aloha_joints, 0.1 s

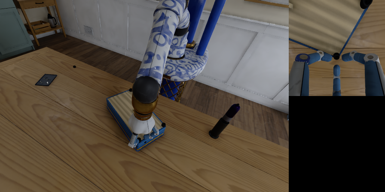R joints -7 57 5 72 -5 51 -47, 629 98 86, 0 0 -100, 50 87 0, 28, tips 0 -22 132, 19 11 132, -19 11 133. Torso joints 563. Base. Camera 890 211 577, -67 -30 -68, -48 87 9
[-0.124, 1.003, 0.080, 1.255, -0.085, 0.885, -0.826, 0.20, 0.000, -0.022, 0.132, 0.019, 0.011, 0.132, -0.019, 0.011, 0.133, 0.563, 0.000, 0.000, 0.000]

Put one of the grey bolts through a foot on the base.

[-0.122, 0.977, 0.083, 1.255, -0.084, 0.913, -0.827, 0.20, 0.000, -0.022, 0.132, 0.019, 0.011, 0.132, -0.019, 0.010, 0.133, 0.563, 0.000, 0.000, 0.000]
